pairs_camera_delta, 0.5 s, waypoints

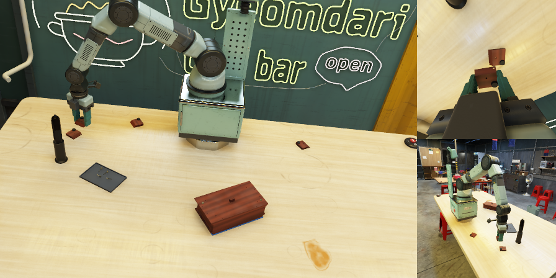R -516 -77 1787, -9 79 61, -88 -35 32, 45. Camera 1917, 9 -79 -61

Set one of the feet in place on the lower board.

position x=+126 y=+65 z=-84 rotation rx=+3.2 ry=-26.1 rz=-21.0 grip=-10
